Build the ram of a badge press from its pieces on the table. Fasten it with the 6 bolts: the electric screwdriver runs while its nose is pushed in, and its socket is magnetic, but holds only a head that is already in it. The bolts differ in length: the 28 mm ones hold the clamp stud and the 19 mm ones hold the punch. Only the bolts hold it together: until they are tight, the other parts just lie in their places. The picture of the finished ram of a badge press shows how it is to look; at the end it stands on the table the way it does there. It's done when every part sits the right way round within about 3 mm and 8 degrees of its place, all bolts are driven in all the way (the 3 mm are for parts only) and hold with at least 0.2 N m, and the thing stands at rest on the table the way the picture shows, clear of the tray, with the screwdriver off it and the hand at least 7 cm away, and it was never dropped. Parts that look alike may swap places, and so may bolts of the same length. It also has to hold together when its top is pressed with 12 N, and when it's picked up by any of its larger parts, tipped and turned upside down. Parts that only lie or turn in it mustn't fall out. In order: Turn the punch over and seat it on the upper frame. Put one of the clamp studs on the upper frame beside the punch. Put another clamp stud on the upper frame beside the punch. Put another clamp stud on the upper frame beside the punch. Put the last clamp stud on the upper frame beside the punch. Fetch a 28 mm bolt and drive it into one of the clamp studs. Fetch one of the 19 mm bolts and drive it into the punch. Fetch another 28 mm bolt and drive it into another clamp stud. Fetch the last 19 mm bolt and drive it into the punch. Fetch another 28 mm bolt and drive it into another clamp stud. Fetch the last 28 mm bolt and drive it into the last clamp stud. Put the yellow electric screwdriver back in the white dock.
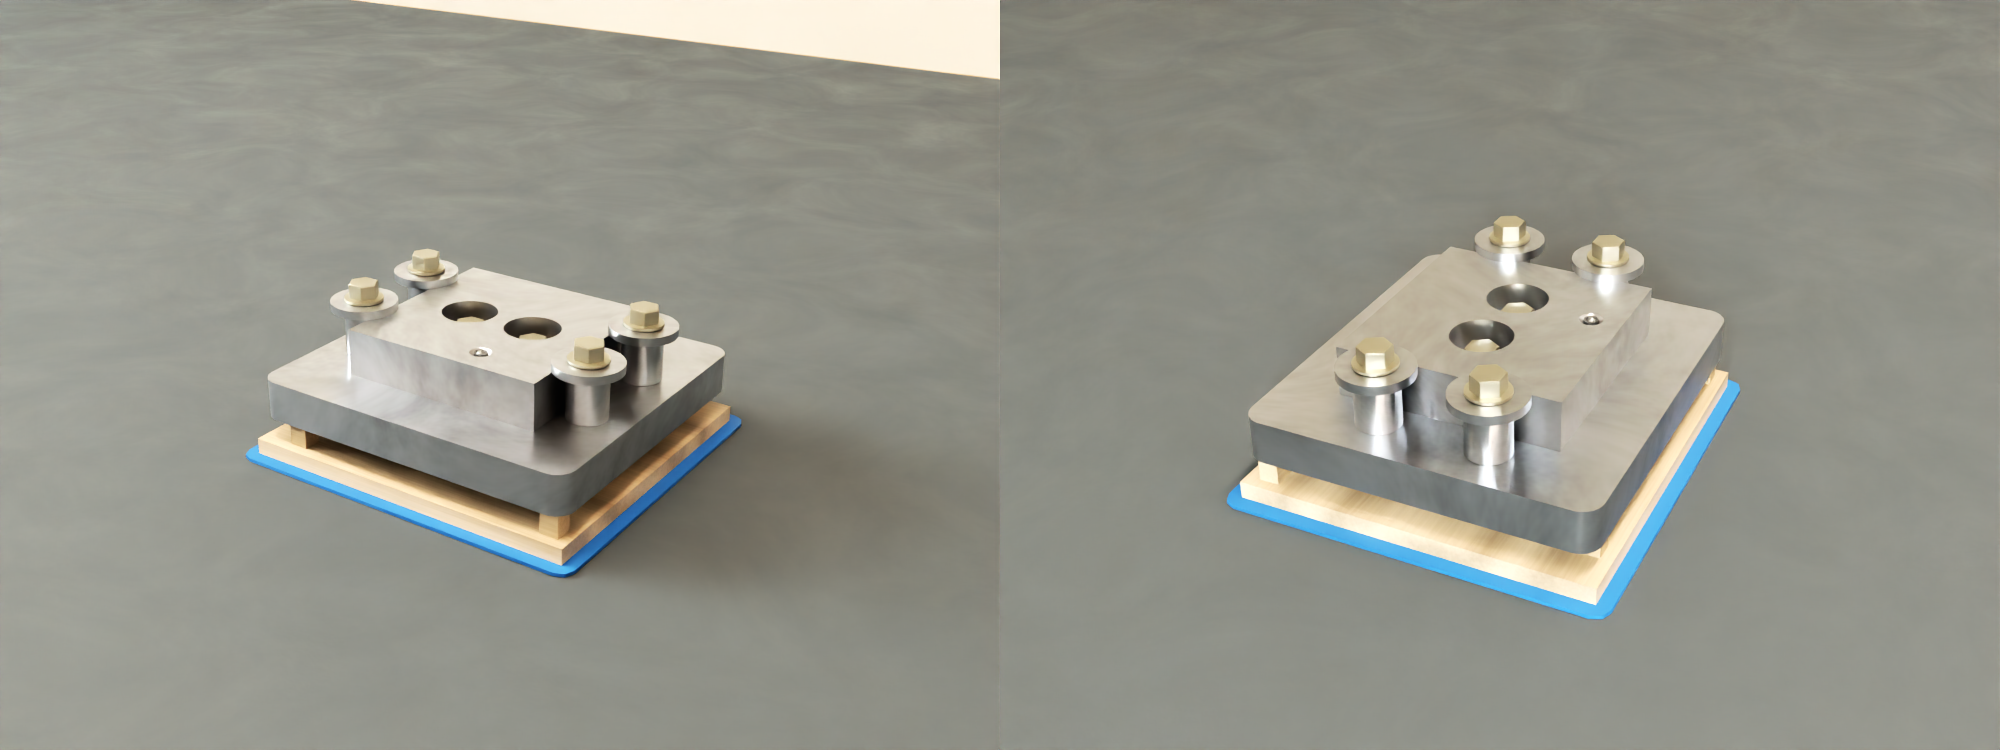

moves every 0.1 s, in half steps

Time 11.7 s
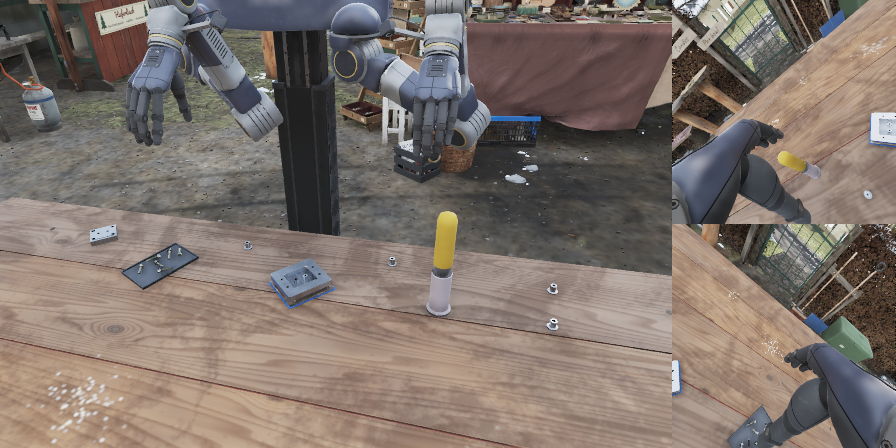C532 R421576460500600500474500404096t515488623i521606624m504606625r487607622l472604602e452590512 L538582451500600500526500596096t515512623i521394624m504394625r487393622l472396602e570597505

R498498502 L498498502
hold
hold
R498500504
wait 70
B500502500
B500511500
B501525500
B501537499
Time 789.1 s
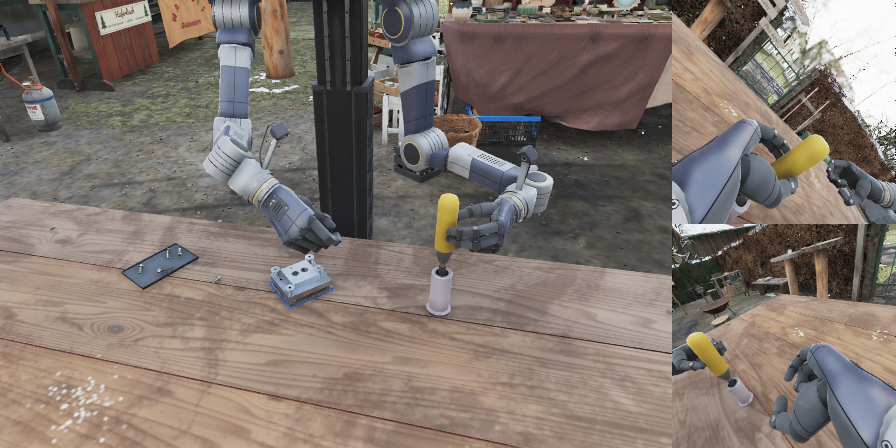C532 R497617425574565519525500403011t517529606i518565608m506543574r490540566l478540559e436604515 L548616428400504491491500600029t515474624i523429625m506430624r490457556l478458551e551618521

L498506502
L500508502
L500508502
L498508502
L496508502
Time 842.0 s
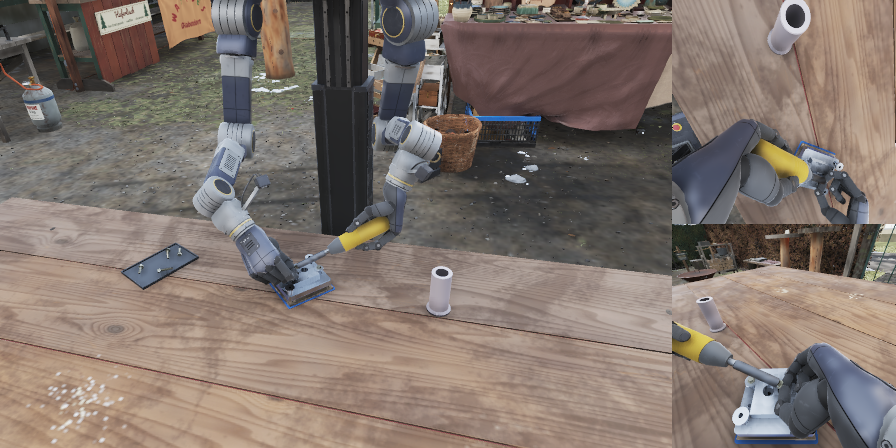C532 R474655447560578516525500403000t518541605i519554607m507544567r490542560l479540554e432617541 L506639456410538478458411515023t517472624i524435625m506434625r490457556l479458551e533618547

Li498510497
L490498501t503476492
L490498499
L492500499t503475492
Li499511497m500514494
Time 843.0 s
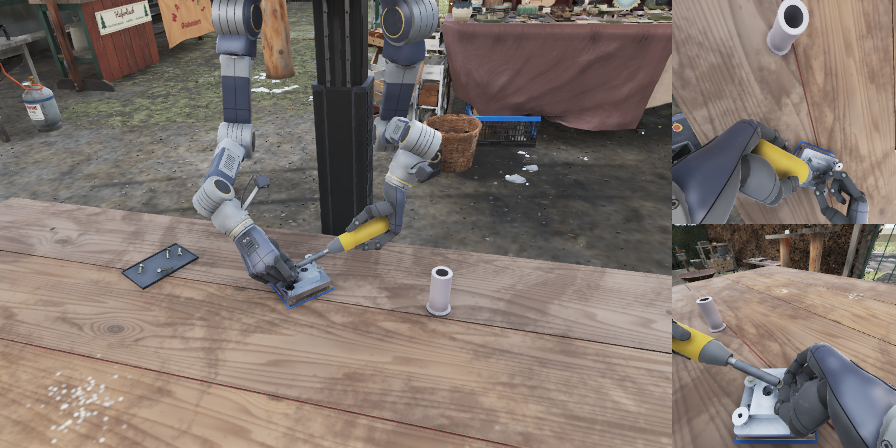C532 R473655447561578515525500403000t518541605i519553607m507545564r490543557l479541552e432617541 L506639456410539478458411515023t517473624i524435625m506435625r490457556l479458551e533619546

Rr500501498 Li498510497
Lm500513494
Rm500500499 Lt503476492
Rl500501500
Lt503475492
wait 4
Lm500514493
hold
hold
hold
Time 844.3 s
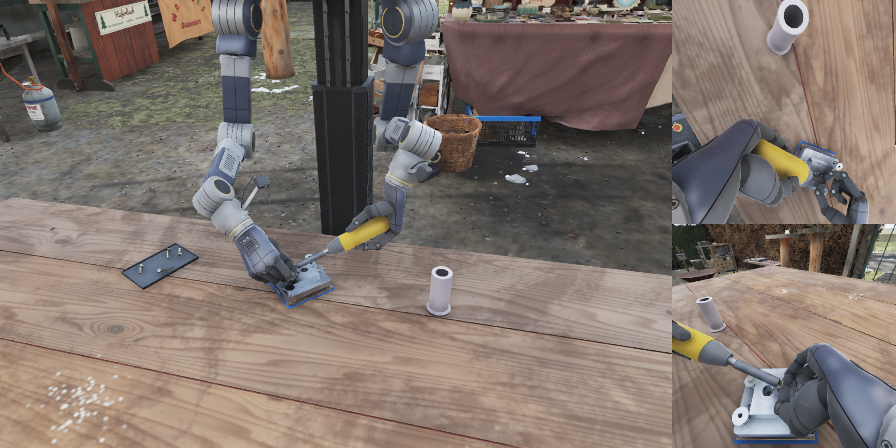C532 R473655447561578515525500403000t518541605i519553607m507545563r490544556l479542551e432617541 L506639456410539479458411515023t517473624i523435625m506434625r490457556l479458551e533619546

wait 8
Ri501495497 L492502501
L490502501
hold
L490504501
hold
L490502501
hold
L492504501t504475492
L492506501
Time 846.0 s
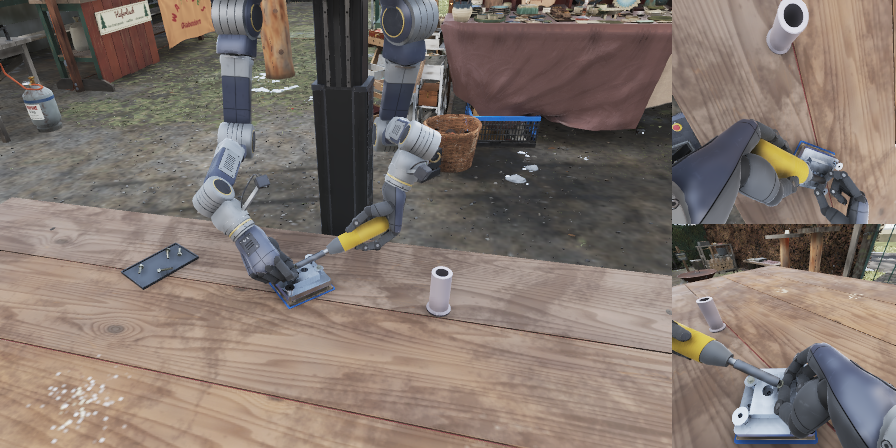C532 R473655447561578515525500403000t518541605i520553607m507545563r490544556l479542551e432617541 L506639456410539478458411516023t517473624i523435625m506435624r490457556l479458551e533619546

hold
L490504503m499514493
L491502505t503475492
L489500505
hold
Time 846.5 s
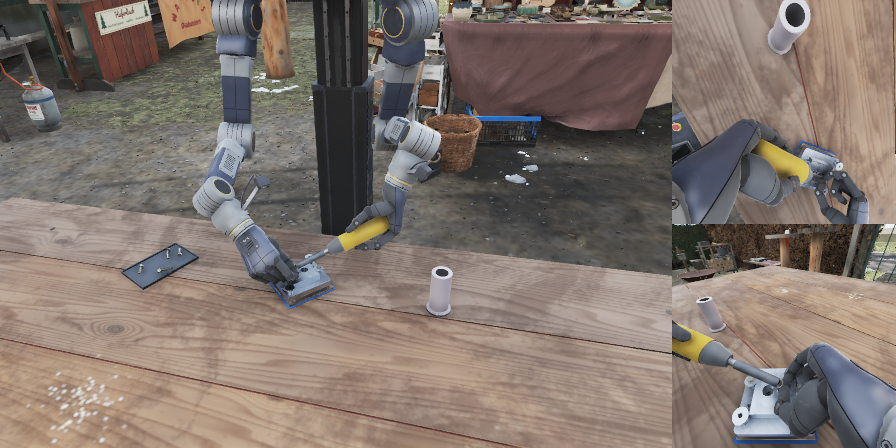C532 R473655447560578516525500403000t518541605i520553607m507545563r490544556l479542551e432617541 L506639456410538478458411516023t518473624i523435625m505435624r490457556l479458551e532618547

L488500501t502474492
L490500499m500514493
hold
L492504501
L492506501t502475492
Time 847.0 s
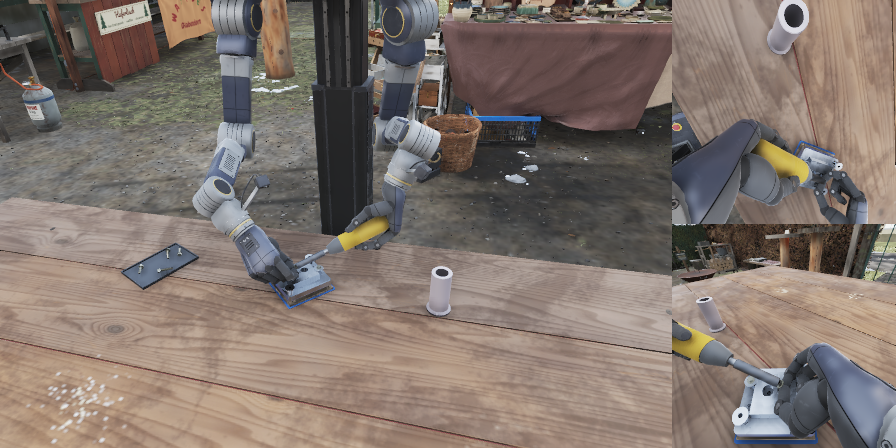C532 R473655447560578515525500403000t518541605i520553607m507545563r490544556l479542551e432617541 L506639456410539478458411515022t518473624i523435625m505435624r490457556l479458551e533618546

hold
hold
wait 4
Lt501475492
hold
hold
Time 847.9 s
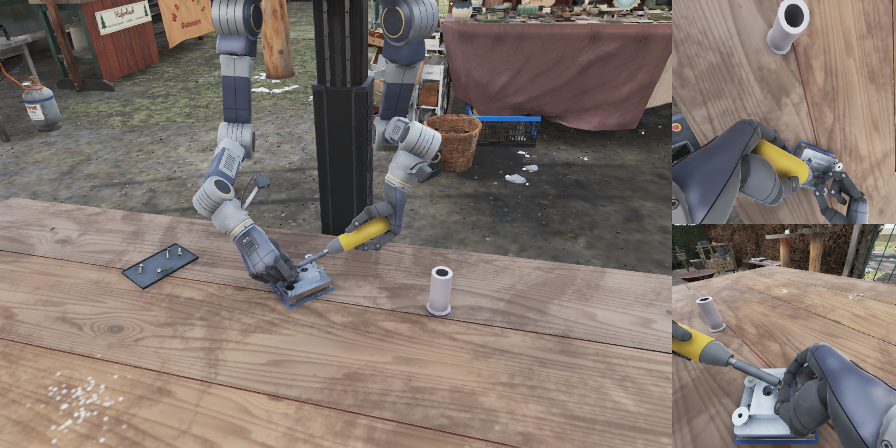C532 R473655447560578515525500403000t518541605i520553607m507545563r490544556l479542551e432617541 L506639456410538478458411516023t517473624i523435625m505435624r490457556l479458551e533618546

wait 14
Lm500515492
hold
hold
L490502501
hold
hold
hold
L492504503
L492506503
hold
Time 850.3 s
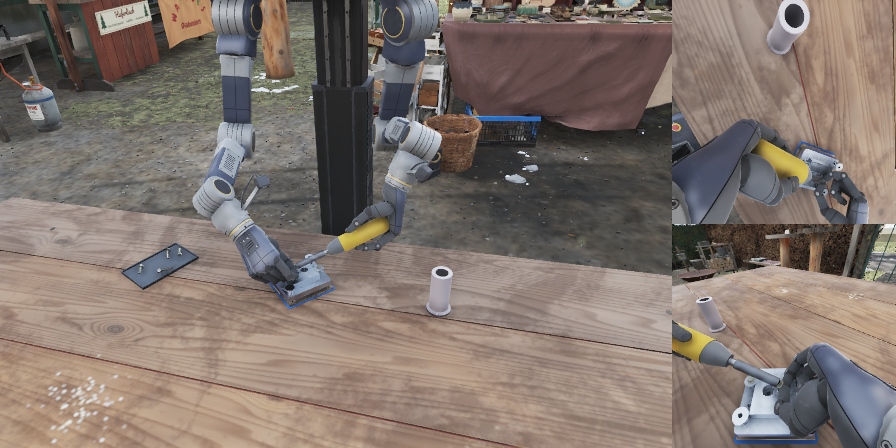C532 R473655447560578515525500403000t518541605i520553607m507545563r490544556l479542551e432617541 L506639456410538478458411516023t517473624i523435625m505435624r490457556l479458551e533618546

L491504505
L489502505
hold
L488500503
L488500501
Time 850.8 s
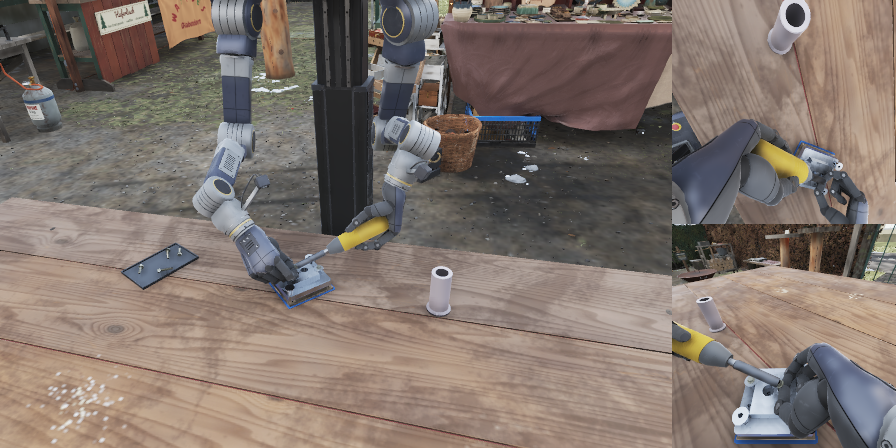C532 R473655447560578515525500403000t518541605i520553607m507545563r490544556l479542551e432617541 L506639456410538478458411515023t517473624i523435625m505435624r490457556l479458551e532618547

hold
L490502501
L490504501
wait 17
Lt501476492i499509497
hold
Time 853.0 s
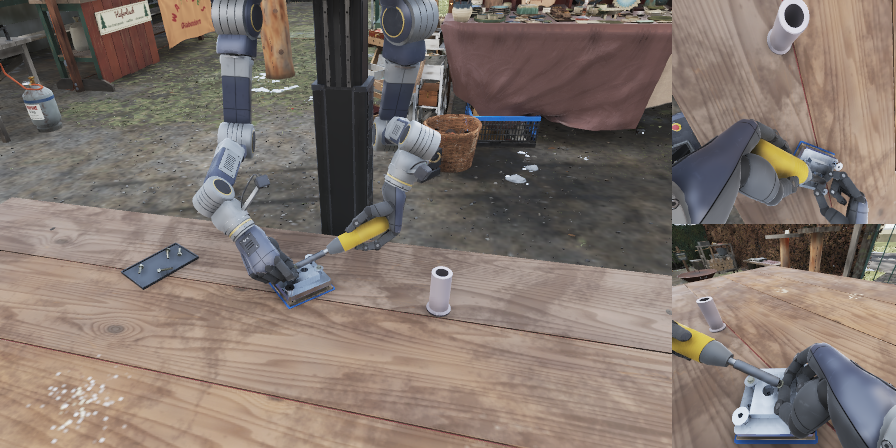C532 R473655447560578515525500403000t518541605i520553607m507545563r490544556l479542551e432617541 L506639456410538478458411515023t517473624i523435625m505435624r490457556l479458551e533618546

hold
Lt502475492
Lt502473491i498510497
Lm500516492
hold
hold
hold
hold
Lm500516491
hold
hold
hold
hold
hold
hold
hold
hold
hold
hold
hold
Rt502504499
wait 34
Li499509498
hold
hold
Lt502474491
hold
Lt502475492m500515492
hold
hold
hold
hold
hold
Lt502476492
hold
hold
L492502503
L495500505
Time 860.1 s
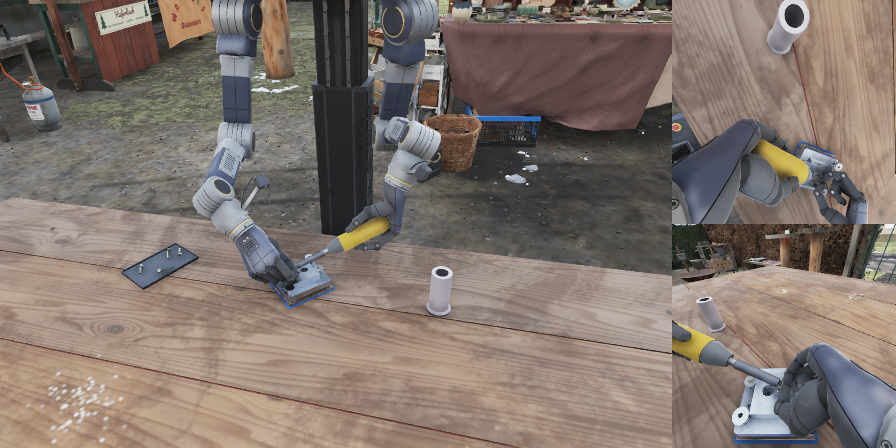C532 R473655447560578515525500403000t518541605i520553607m507545563r490544556l479542551e432617541 L506639456410538478458411515023t516473624i523435625m505435624r490457556l479458551e533618546

L496498504
L498498504
L501498506t501475492
L503496506
L505494505
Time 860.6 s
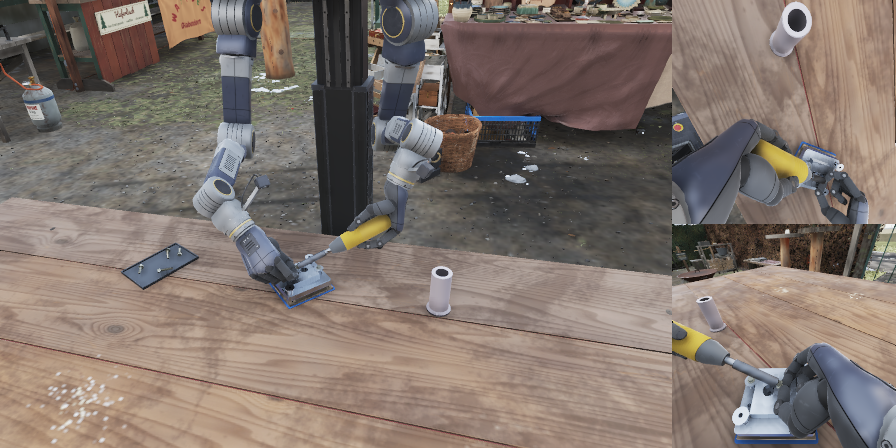C532 R474656447560578516525500403000t519541605i520553607m507545563r490544556l479542551e432617541 L507638457411539478457411515023t516472624i523435625m505434624r490457556l479458551e532618547

Rt500502500i500497499m500500501r500499501l500499501 L511492505t502476492
Rm500499502r500499502 L519488506t502477493i499510497
R500498500500500500500m500499503r500499503l500499502 L525482509
Rr500499502 L527480509
R500500502m500500502l500499502 L527480507t501478493
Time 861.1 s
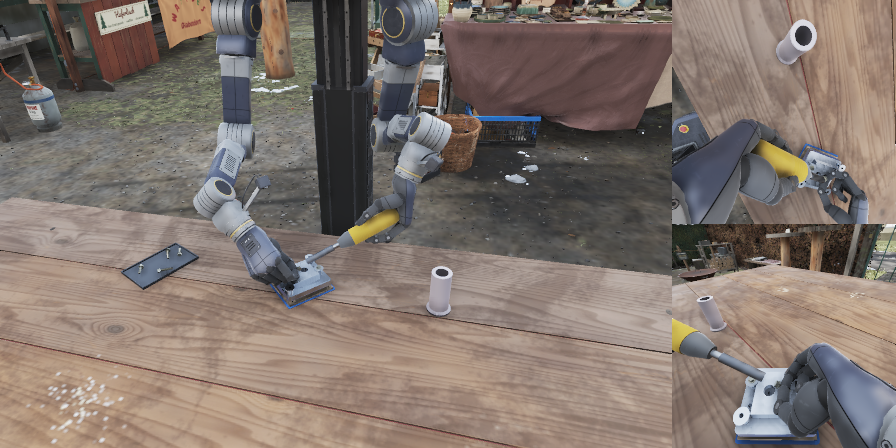C532 R474656447560578516525500403000t519541606i519553607m507544565r490542558l479541553e432617541 L512635458411540478457411515023t516472624i523434625m505434624r490457556l479458551e532619546

Rr500499501 L521484506
L515488504m501515492
L507492505t502479493
L502496504
Rm500500501
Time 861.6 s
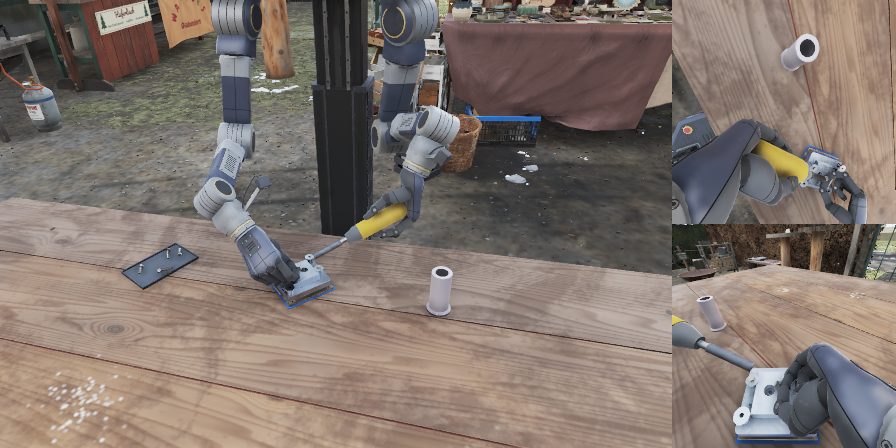C532 R474656447560578516525500403000t519541606i519553607m507544566r490541559l479540554e432617541 L516633459411540478457411515023t516472624i524434625m507433624r490457556l479458551e533619545

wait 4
Lt503479493
hold
hold
hold
Lm499516492
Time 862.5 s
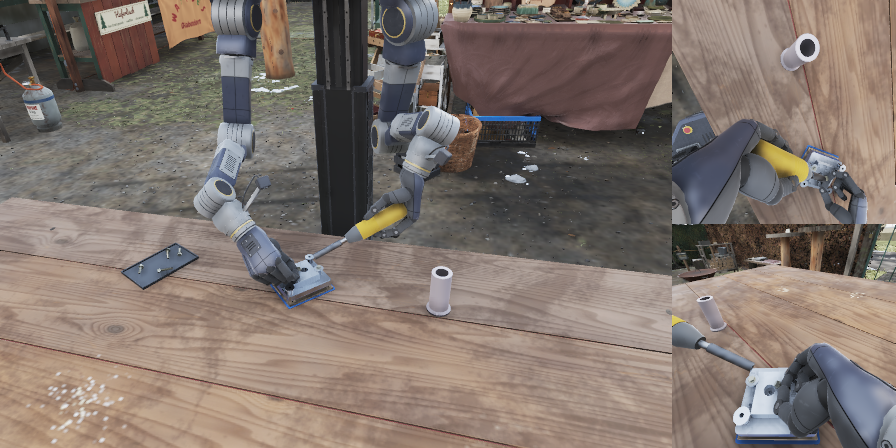C532 R474656447560578516525500403000t519541606i519553607m507544567r490541559l479540554e432617541 L516633459411539478457411515023t517472624i524434625m507433624r490457556l479458551e533619545

Lt502478493
hold
hold
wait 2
Lt503479493
hold
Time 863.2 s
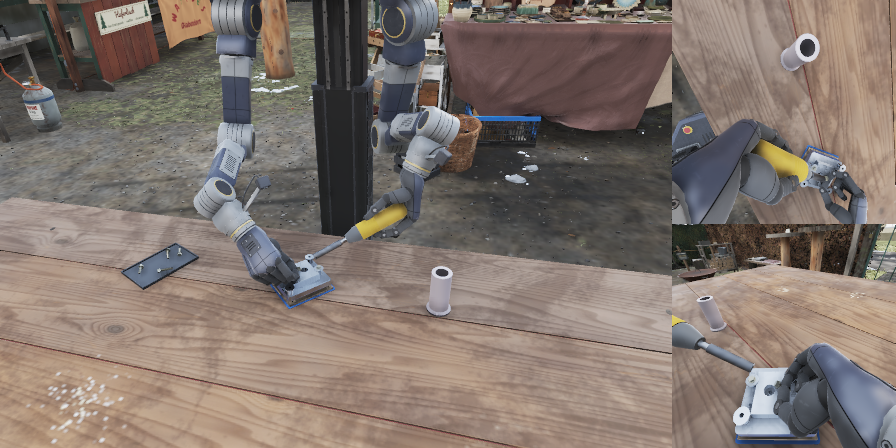C532 R474656447560578516525500403000t519541606i519553607m507544567r490541559l479540554e432617541 L516633459411539478457411515023t517472624i524434625m506433624r490457556l479458551e533619545

hold
Lt502478493i498511497
Lm500516492
Lt501478493
Rt500503498
hold
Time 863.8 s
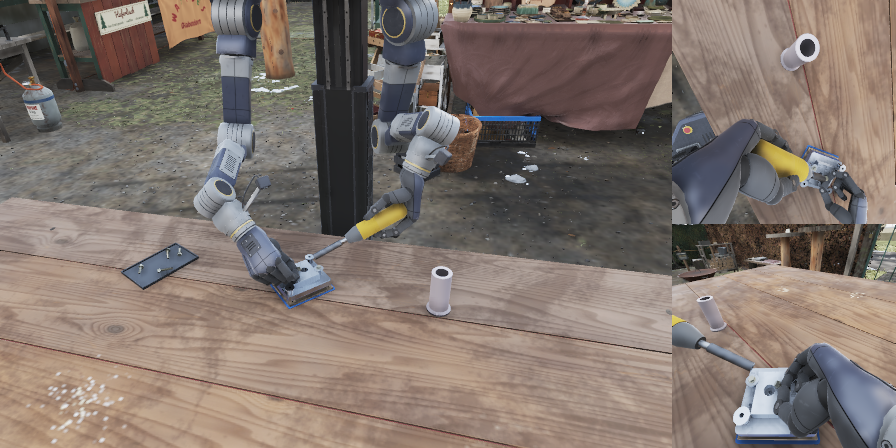C532 R474656447560578516525500403000t519541606i519553607m507544567r490541559l479540554e432617541 L516633459411539478457411515023t517472624i523434626m506433624r490457556l479458551e533619545

hold
Ri501496498m500500499
Rt500504498i501495498r500501499l500501499
Ri501495497m500501498r500501498l500501498
Rt500505497i501495497m500501498
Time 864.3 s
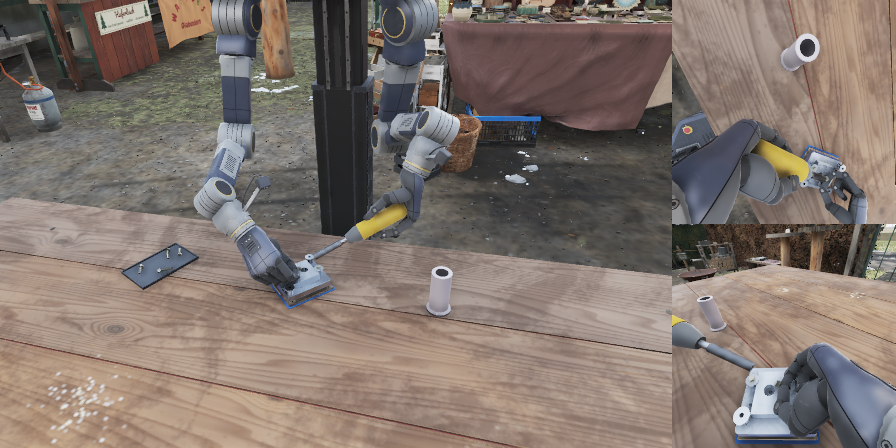C532 R474656447560578516525500403000t519541606i519553607m507544566r490542558l479541553e432617541 L516633459411539478457411515023t517472624i523434626m506433624r490457556l479458551e533619545

Rm500501498r500501498l500501498
Rm500500498
hold
Rr500500499
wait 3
Lt501478493
hold
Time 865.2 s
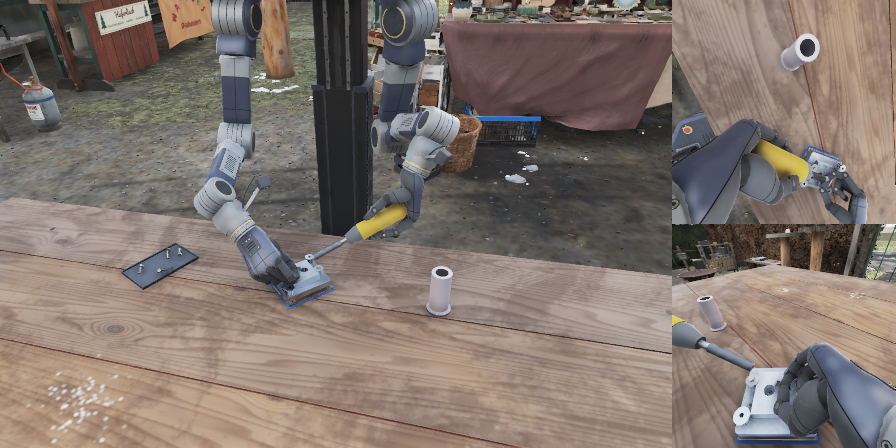C532 R474656447560578516525500403000t519541606i519553607m507545563r490543556l478542551e432617541 L516633459411539478457411515023t517472624i523434626m506433624r490457556l479458551e533619545

hold
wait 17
L502494502
L506490501
L514480496497506494500
L521468492495512489500
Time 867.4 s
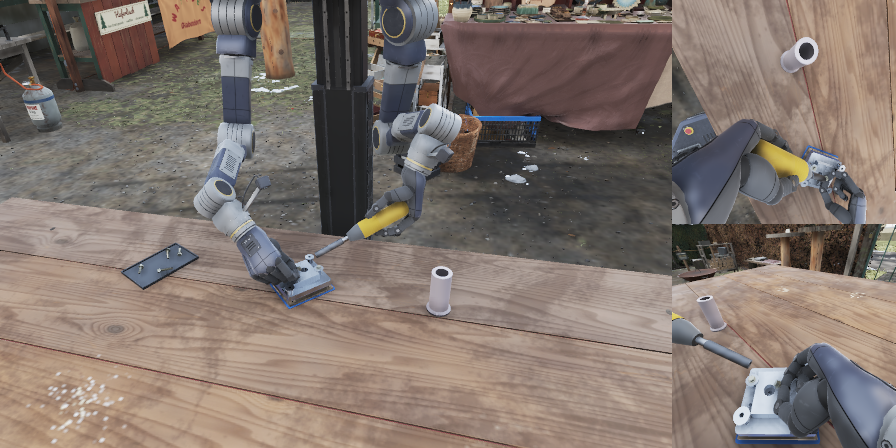C532 R474656447560578516525500403000t519541606i519553607m507545563r490543556l478542551e432617541 L517631458411541480456412516023t517472624i523434626m506433624r490457556l479458551e535619543

L526458485492520481500
L531452476487528473500
L533450468484532468500
L530450466484534466500
L530452464484536464500
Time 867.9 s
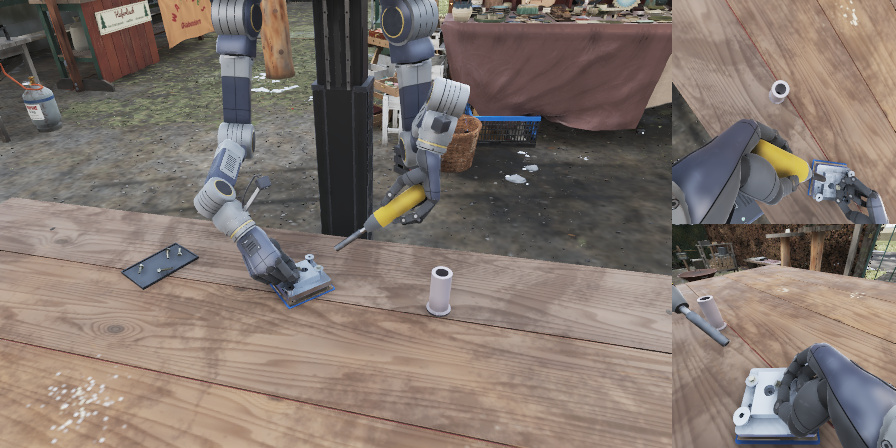C532 R474656447560578516525500403000t519541606i519553607m507545563r490543556l478542551e432617541 L526620451421561495442428539023t517472624i523434626m506433624r490457556l479458551e551619525

L528456465484536464500
L526460467484536464500
L525460469484536464500e550468442
L525462469484536464500
L527464469484534466500
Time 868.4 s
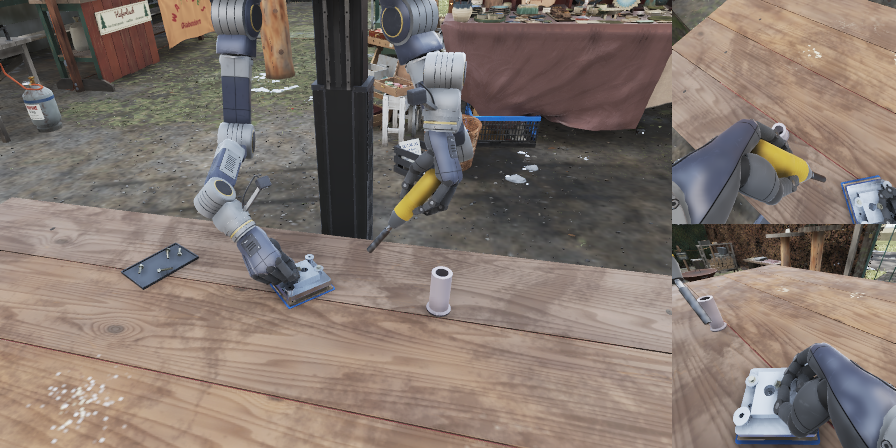C532 R474656447560578516525500403000t519541606i519553607m507545563r490543556l478542551e432617541 L534610442448585508441457568023t517472624i523434625m506433624r490457556l479458551e565611507

L525464469484534466500
L525466469484536464500
L525470469482536464500
L526474467482536464500t501478493
L523478471484534466500e533474488
